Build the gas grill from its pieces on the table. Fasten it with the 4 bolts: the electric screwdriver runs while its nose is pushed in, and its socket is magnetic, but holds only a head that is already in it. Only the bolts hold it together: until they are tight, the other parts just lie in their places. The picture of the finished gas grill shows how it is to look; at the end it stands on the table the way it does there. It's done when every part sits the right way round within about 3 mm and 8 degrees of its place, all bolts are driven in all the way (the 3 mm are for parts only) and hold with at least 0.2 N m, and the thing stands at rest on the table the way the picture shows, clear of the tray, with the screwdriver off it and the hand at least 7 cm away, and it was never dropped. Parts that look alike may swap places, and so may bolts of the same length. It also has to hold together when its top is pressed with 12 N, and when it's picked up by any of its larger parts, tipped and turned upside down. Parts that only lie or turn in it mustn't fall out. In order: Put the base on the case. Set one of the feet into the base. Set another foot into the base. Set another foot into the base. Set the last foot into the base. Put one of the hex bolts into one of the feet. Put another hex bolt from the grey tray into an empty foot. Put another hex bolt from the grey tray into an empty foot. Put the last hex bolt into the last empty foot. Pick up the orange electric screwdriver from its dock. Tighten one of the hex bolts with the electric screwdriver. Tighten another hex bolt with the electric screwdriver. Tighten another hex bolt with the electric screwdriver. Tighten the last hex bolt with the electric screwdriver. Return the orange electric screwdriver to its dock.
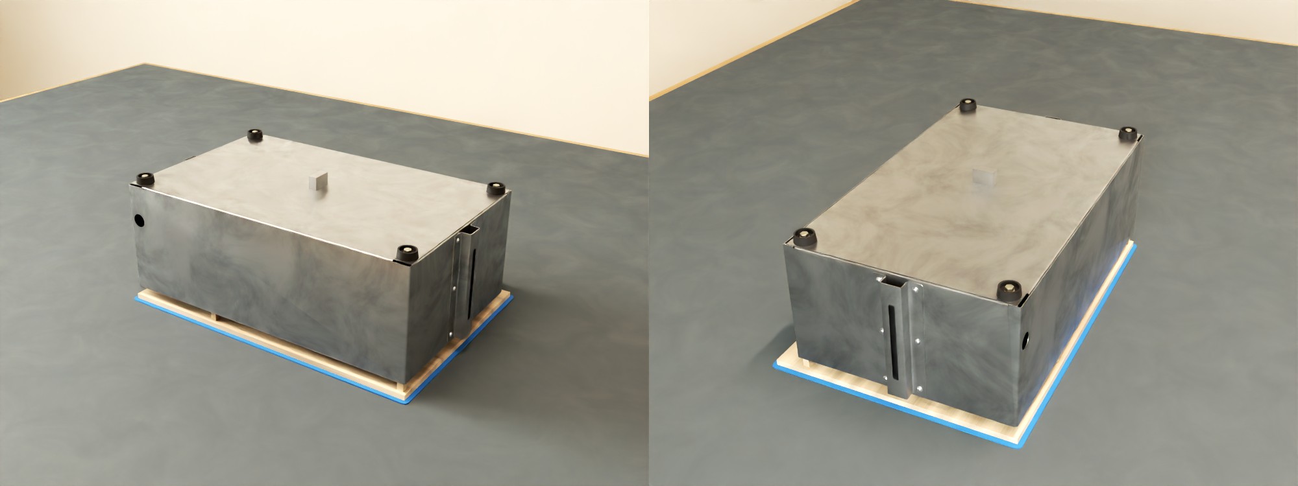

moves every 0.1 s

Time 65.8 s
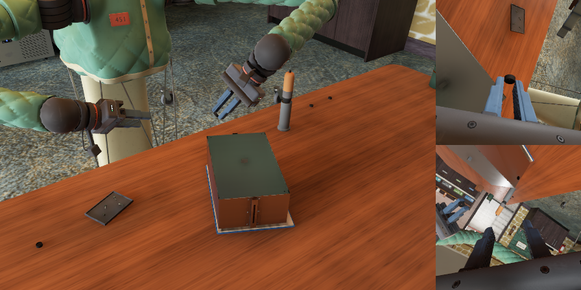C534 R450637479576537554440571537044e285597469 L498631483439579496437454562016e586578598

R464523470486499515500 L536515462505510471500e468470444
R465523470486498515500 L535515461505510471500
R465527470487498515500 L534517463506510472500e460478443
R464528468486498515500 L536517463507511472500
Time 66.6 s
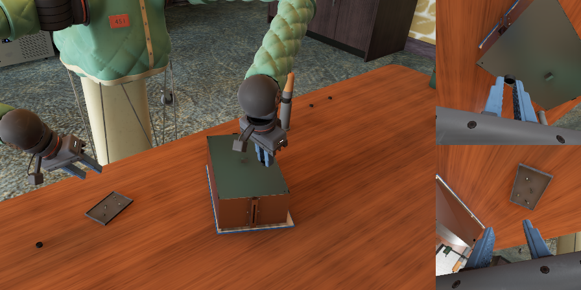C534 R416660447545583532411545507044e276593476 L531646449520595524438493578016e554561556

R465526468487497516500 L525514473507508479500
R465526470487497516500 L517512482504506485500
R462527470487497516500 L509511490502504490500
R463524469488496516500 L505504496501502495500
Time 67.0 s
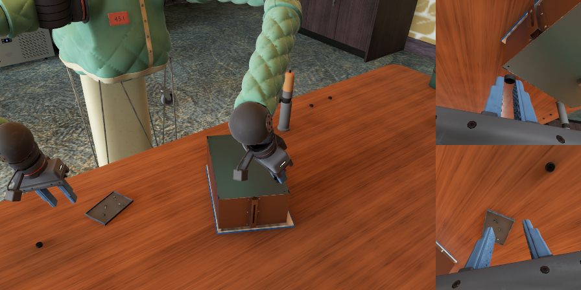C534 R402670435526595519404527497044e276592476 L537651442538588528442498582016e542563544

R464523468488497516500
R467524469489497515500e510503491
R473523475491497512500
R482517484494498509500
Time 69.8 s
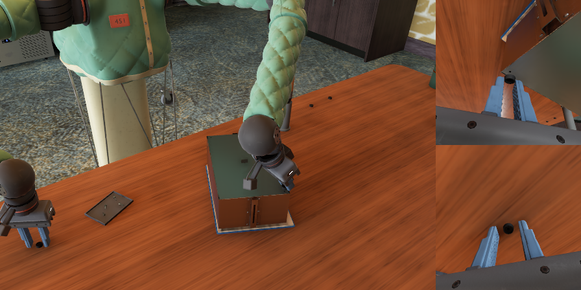C534 R385694421501600502401501489032e279595474 L543661447539587529443498582016e546567546

R499501502499500500497 L501508502
R500499501 L500504501
R501498501500500500500
R501498501 L501499501
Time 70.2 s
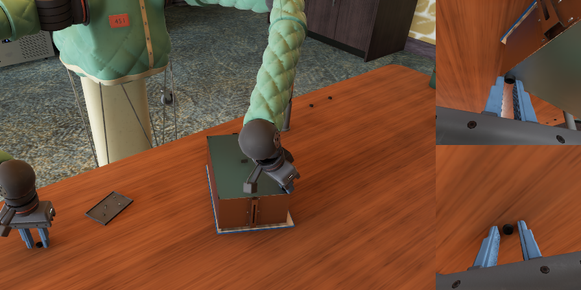C534 R385694421501600501401501489029e279596474 L544663447539587529443499582016e546569546

hold
hold
R500498501500500500497
hold
hold
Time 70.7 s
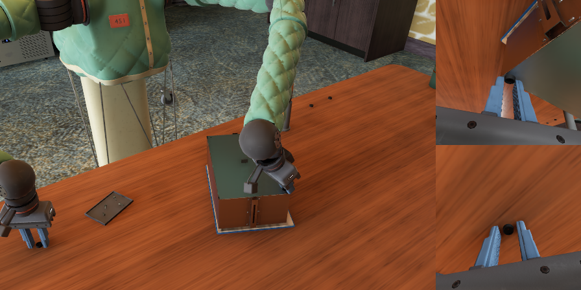C534 R385694421501600502401501489026e279596474 L544663447539587529443499582016e546569546

R500498501500500500497
hold
R500498501500500500497
hold
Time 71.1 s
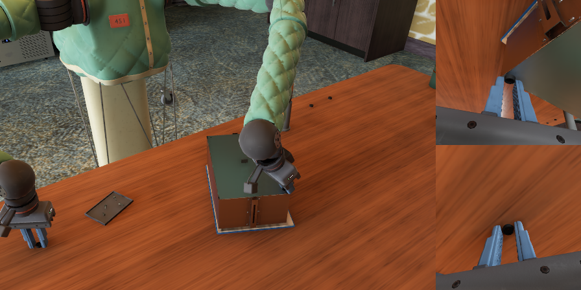C534 R385694421501600502401501489020e279596474 L544663447539587529443499582016e546569546

R500498501499500500497
hold
R500498502500500500497
hold
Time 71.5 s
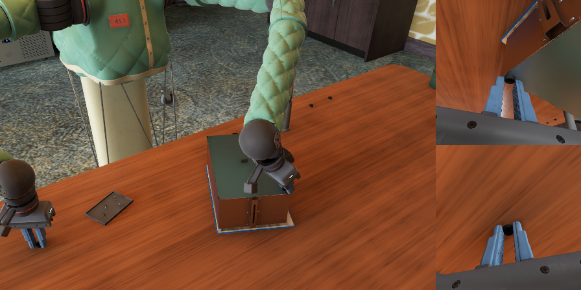C534 R385694421501600501401501489016e279596474 L544663447539587529443499582016e546569546

R500498501500500500497
hold
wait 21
L500498502500500500513
hold
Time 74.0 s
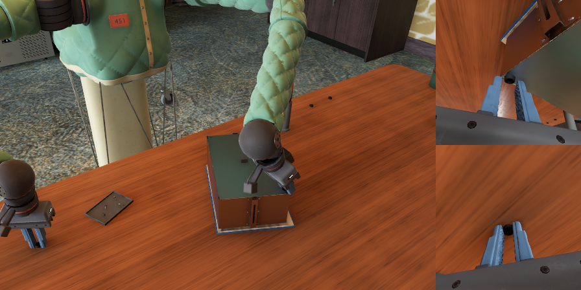C534 R385694421501600501401501489015e279596474 L544663447539587529443498582029e546569546

hold
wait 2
R501496502 L500496501
R502493502 L501493501
R509487501 L502485505499501501500
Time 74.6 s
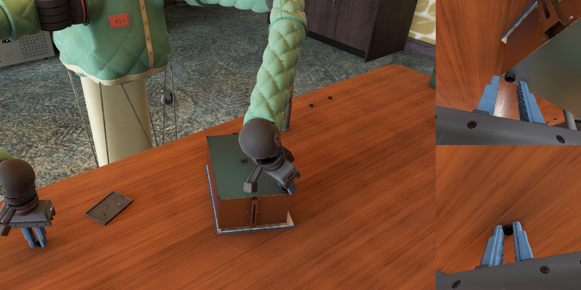C534 R385693421501600501401501489015e279596474 L544663446539587529443498582029e546569546

R517481501 L504478510499501501516
R530477503e523497482 L507472519499501502500e510486512
R539477505 L508471529500502503500
R545477506 L512472539499503504500
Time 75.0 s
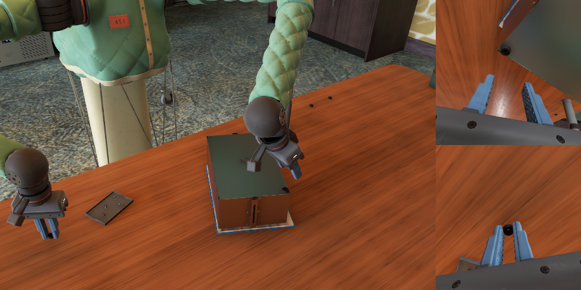C534 R395686421501600501401501489015e285594469 L546654452538588527445498583044e553560555

R548479507 L514476546499504505500e531484536
R548479508 L516480548499504505500
R548479507 L517483549500503505500
R549480507 L517485551500503505500e528493542
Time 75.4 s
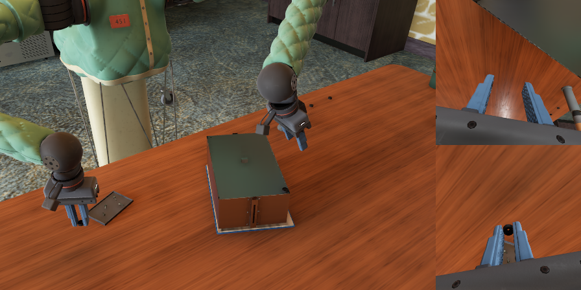C534 R417677425501600502401501489015e299593460 L552644473533591523450496587045e568552575

R550481506e547498477 L516485552500504505500
R550480507 L515487552499504505500e525495545
R550479507e549497481 L515489553499503505500
R549480508500500500500 L515490554499503505500
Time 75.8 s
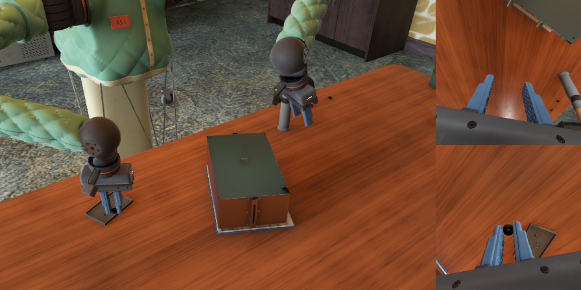C534 R438668427501600501401501489015e317590453 L559638494528594519456495589045e579547597

R549487508 L515498558500504505500
R549484507 L517499555499504504500
R550482507e552496488 L518497553499504504500e516508552
R552483508 L517498552499503504500
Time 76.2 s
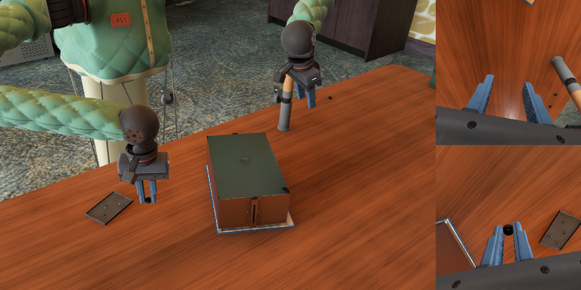C534 R459663430500600502401500489015e336590447 L565638518523596516462494592045e588549623

R553484508 L516498552499504504500
R550486507 L515500551499504504500e510513552
R549488506 L514502552499504504500
R550488506 L514502553499504504500
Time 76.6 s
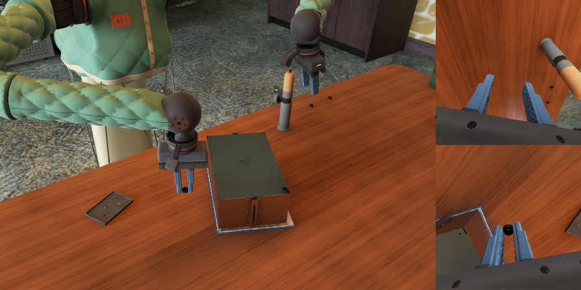C534 R481657434500600502401500489015e357588445 L572639540519597513467494594045e592554650

R549488506500500500500e556498500 L514503552499504504500e502519555
R542493505 L514505551499503504500
R532499504 L514507551499504504500
R518503501 L514509551499504504500e496535557
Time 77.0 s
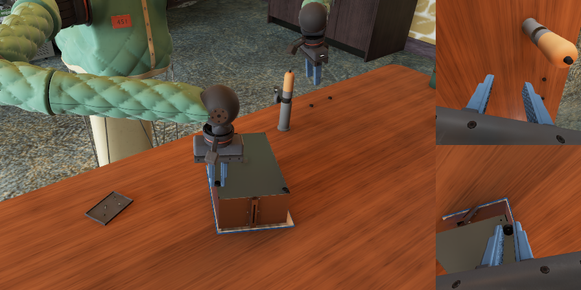C534 R498654436499600502401500489015e376587446 L578641559514599510472494596045e591564678

R508504500 L515511550498504504500
L514515550498504504500
R499501500 L513518548498504503500
L512520545499504503500
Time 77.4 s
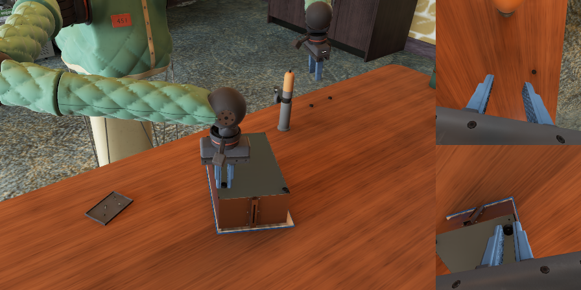C534 R502656436500600502401500489015e378587446 L585648583508600506480496598045e585579704

L513524544499504503500
R499499500 L513531540498504504500
L512536536498504504500
L509539529498504503500
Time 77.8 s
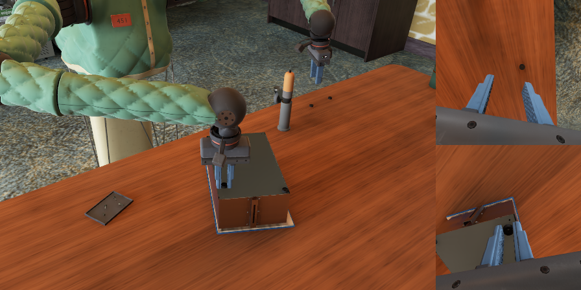C534 R502656436500600502401500489015e378588446 L590662600502600503486498599045e576589722

L506541523498504503500
L503542517498504503500
L502539512498503502500
L500527506
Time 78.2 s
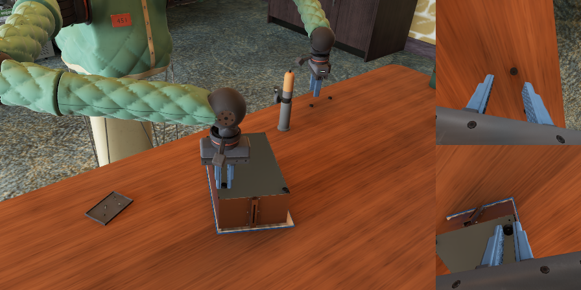C534 R502656436500600502401500489015e378588446 L593680608498600500491500600045e572592727

L498514502
L498505500
hold
hold
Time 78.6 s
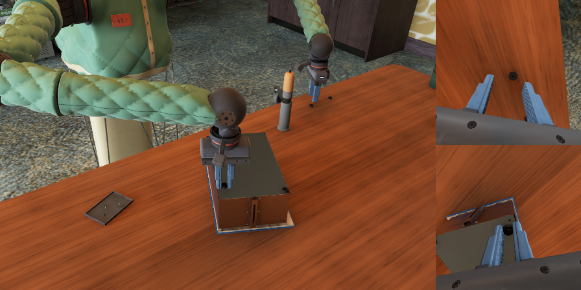C534 R502656436500600502401500489015e378588446 L593684609498600499492501600045e573592727

hold
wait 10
L499499501500500500497
R498503501 L499503502
R498507501 L499508503500500500497
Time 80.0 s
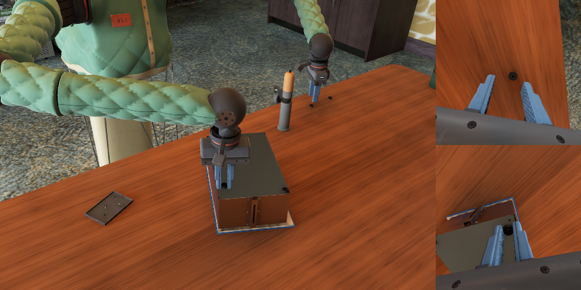C534 R502656436500600502401500489015e378588446 L593684609498600499491501600042e573592727

R497513501 L499514505
R497516502 L499516505500501500497
R497514502 L499514504
R499508501 L499510502500500500497
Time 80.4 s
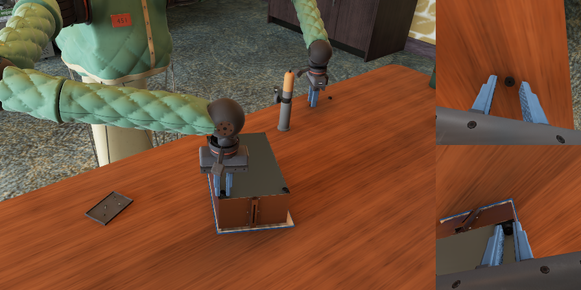C534 R502663436500600502401500489015e378591446 L593692611498600499492500600036e573592726

R499504500 L499505501
R498501500 L498502500499500500497
R498499500
hold
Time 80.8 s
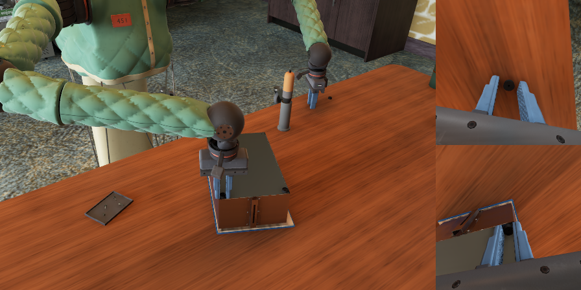C534 R502664436500600502401500489015e378592446 L593694611498600499492501600030e573592726

L499498501500500499497
hold
L499498500500500500497
L499498500
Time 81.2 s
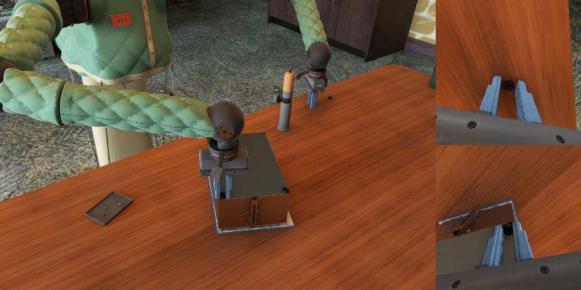C534 R502664436500600502401500489015e378592446 L593694611498600499492501600024e573592726

L499498500500500500497
hold
L499498500500500500497
hold
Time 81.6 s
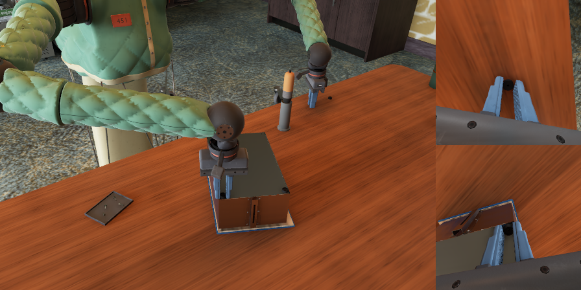C534 R502664436500600502401500489015e378592446 L593694611498600499492501600018e573592726

L499498501500500500497
hold
L499499500500500500497
hold
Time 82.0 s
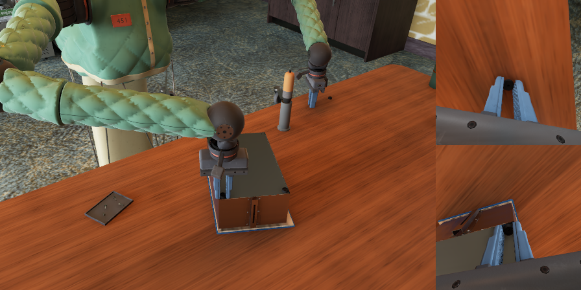C534 R502664436500600502401500489015e378592446 L593694611498600499492501600016e573592726

L499498500
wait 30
R498499500500500500513
hold
hold
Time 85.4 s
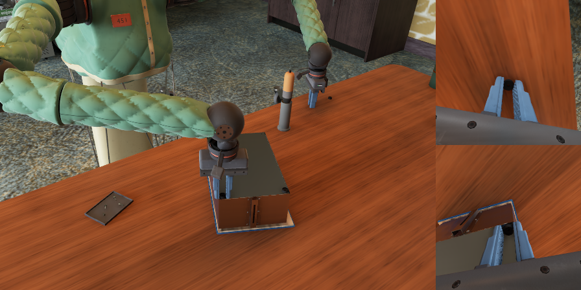C534 R501665436500600502401500489027e378592446 L593694611498600499492501600016e573592726

hold
R499498501
R499496501 L499495501
R499494501501500499500 L499490500500499500500
R498489505502499497500 L498480499498497501500
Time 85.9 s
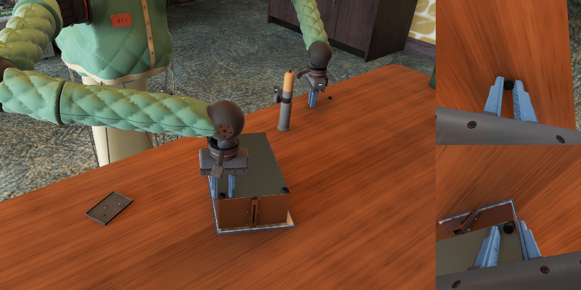C534 R502664436500600503401500489028e378592446 L593692611498600499492501600016e573592726

R497484511503499494508 L496469497495495503500
R496479522506499489500 L492458495492492505500
R494475532509498483500 L489449493490490507500
R492473542512497479500 L484447489489489509500
